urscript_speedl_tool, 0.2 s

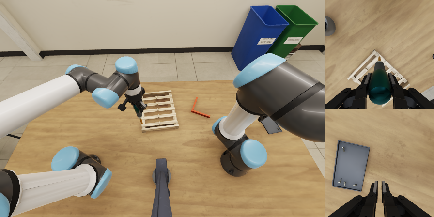R 623 769 414, 2 99 -11, -92 -2 -39, 8. L -132 619 396, -1 100 -1, -79 0 62, 37. Camera 850, 0 85 53, 100 0 0

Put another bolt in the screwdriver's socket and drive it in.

speedl(in_tool([0.137, -0.178, 0.000, 0.03, -0.51, -0.56]), a=5) # right
rq_move(228) # right
speedl(in_tool([0.000, 0.000, 0.000, 0.00, 0.00, 0.00]), a=5) # left
rq_move(174) # left
